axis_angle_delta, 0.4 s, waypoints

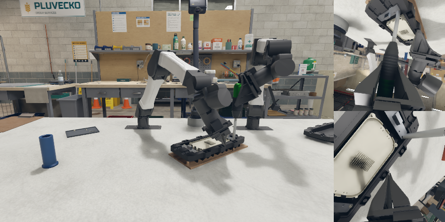R 397 46 55, 5 51 -86, -5 86 51, 2. L 319 112 185, -16 -83 -53, 98 -19 1, 35. Camera 1019 -143 312, -97 -3 -22, -3 100 0

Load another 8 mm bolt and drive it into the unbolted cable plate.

right position: 0.0 0.0 0.0; rotation: -0.73 0.05 0.69 0.1; gripper: 0.2
left position: -0.3 0.1 1.1; rotation: -0.24 -0.97 0.03 2.2; gripper: 2.5
